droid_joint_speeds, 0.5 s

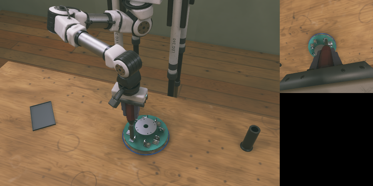R joints 42 109 -85 110 -70 88 69, 676 119 178, -1 0 -100, -1 -100 0, 31. Torso joints 565. Base. Camera 1236 345 869, -68 -23 -70, -31 95 -1

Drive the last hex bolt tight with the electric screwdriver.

[0.00, -0.01, -0.02, 0.00, -0.02, -0.02, 0.00, 1.00, 0.000, 0.000, 0.000, 0.000]
